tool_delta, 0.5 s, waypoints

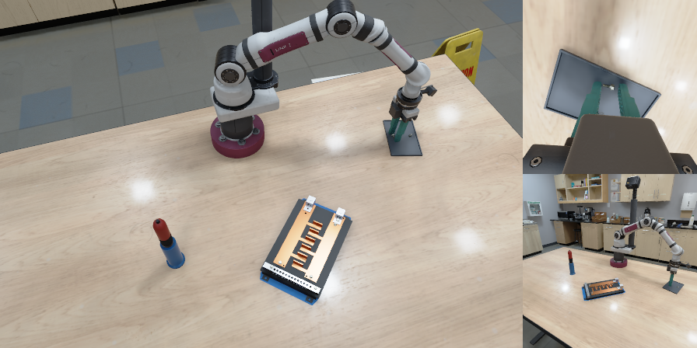R 404 957 841, 0 100 0, -33 0 94, 23. Camera 972, -2 81 59, 100 2 0

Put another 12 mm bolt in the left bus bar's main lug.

R500499497500500500477
